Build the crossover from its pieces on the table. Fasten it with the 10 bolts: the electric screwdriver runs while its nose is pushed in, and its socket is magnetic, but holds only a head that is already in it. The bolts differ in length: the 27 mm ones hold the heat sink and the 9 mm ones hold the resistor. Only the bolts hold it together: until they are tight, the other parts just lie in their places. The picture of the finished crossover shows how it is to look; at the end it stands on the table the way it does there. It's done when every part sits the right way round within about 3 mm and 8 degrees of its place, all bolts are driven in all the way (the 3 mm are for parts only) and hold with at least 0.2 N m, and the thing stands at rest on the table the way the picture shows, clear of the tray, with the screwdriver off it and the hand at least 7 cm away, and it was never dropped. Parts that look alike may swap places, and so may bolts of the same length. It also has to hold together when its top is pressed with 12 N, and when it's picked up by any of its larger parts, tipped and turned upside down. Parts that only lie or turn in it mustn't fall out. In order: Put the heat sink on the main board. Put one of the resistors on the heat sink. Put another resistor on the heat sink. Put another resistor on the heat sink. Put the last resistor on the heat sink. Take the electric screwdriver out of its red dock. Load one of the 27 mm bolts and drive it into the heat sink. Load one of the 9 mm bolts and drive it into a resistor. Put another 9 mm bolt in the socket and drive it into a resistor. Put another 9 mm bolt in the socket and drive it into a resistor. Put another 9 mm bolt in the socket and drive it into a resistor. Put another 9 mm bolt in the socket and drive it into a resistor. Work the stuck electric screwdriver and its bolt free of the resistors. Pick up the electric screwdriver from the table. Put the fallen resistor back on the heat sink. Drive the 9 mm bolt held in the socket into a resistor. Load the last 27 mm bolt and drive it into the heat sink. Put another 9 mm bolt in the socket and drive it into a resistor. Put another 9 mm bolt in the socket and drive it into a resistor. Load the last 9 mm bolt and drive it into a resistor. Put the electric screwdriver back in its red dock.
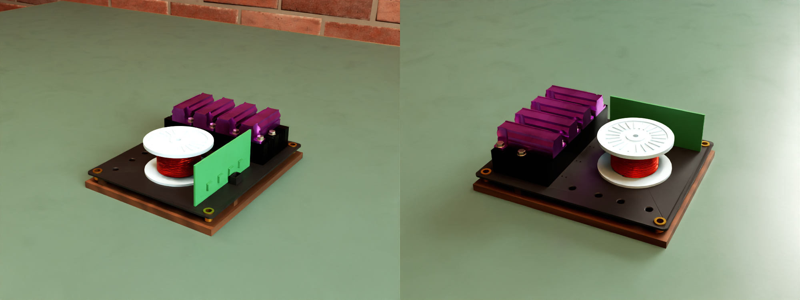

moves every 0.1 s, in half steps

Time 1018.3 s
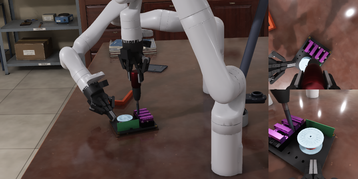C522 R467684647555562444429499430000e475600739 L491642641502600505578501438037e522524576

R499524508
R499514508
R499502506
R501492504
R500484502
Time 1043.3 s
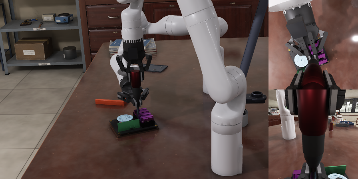C522 R492667640521517404402500479009e496623787 L491642641500600505600500494037e527523579

hold
hold
L500498500
hold
hold
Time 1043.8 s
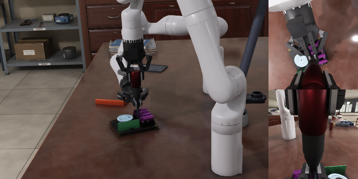C522 R492667640521517404402500479009e496623787 L491642641500600505600500494037e527523579

hold
hold
hold
hold
hold
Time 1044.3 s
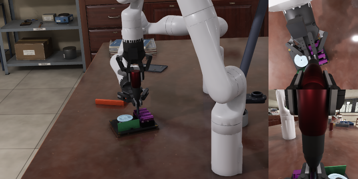C522 R492667640521517404402500479009e496623787 L491642641500600505600500494037e527523579

R500502500
R500504500
R500506500
hold
hold
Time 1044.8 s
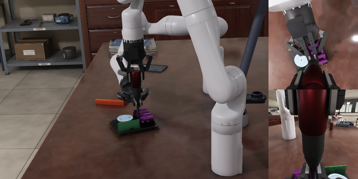C522 R492667640521517404402500478009e496623787 L492642641500600505600500494037e527523579

R498506500 L498496498502500498500
hold
hold
hold
hold
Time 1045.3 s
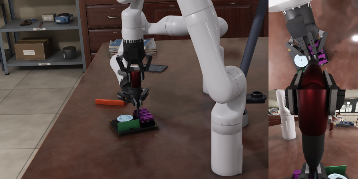C522 R492667640521517404402500478009e496623787 L491642641500600505600500494037e527523579

hold
hold
hold
hold
hold
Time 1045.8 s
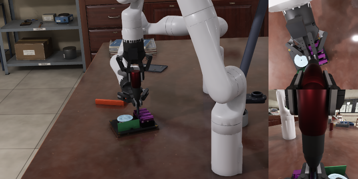C522 R492667640521517404402500478009e496623787 L491642641500600505600500494037e527523579

R500508500
R498510500
R498512500
hold
hold
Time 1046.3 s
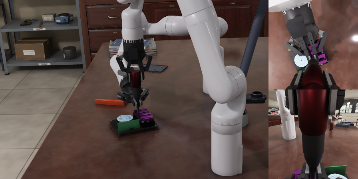C522 R492667640521517404402500478009e496624787 L491642641500600505600500494037e527523579

hold
hold
hold
hold
hold
